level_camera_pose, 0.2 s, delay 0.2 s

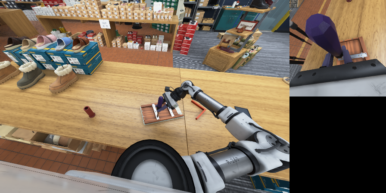R 91 543 356, -71 68 -19, -25 2 97, 27. Base. Head 9 50. Camera 692, 0 76 64, 100 0 0
R523636339429568481475502597027 B500500500 E500500

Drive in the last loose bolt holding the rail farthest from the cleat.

R522636347433565465476526593000
